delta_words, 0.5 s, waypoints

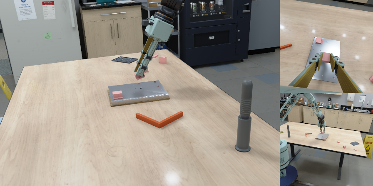R -27 431 1340, -47 88 -9, -21 -1 98, 32. Base. Camera 550, -2 38 93, 100 6 0

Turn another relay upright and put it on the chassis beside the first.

R left 24 down 14 near 50 tipnear 3 cw 1 tipleft 11 close 32 B500500500
